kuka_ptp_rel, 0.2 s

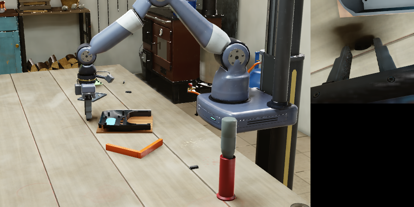R joints 11 55 69 0 55 -3, 597 -103 25, 2 0 -100, 13 99 0, 38. Torso joints 430. Base. Camera 966 1583 604, -34 -89 -30, -94 35 -1

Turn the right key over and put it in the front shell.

PTP_REL {A1 0.00, A2 0.02, A3 -0.01, A4 0.00, A5 -0.01, A6 0.30}
